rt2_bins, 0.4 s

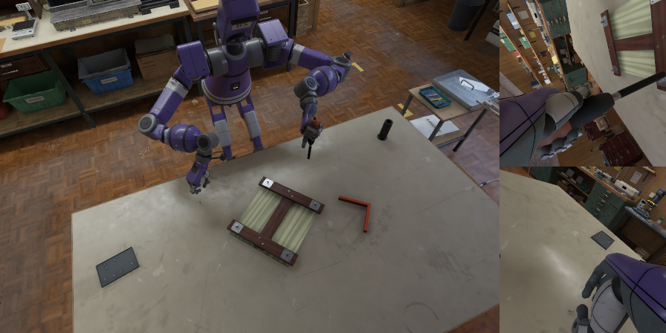R 500 -318 89, 8 4 -100, 44 -90 0, 4, tips 17 33 106, 18 61 108, 6 44 74, -10 40 66. L 623 157 315, 86 40 -33, -39 92 10, 0, tips 65 -96 79, 21 -32 75, 6 -27 68, -11 -28 65. Base. Camera 1227 -319 1119, -59 18 -79, 35 93 -5

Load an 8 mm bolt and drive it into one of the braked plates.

0 120 112 108 129 125 80 244 128 128 128 128 128 128 128 128 128 128 128 128 128 128 128 128 128 128 255 128 128 128 128 128 128 128 128 128 128 128 128 128 128 128
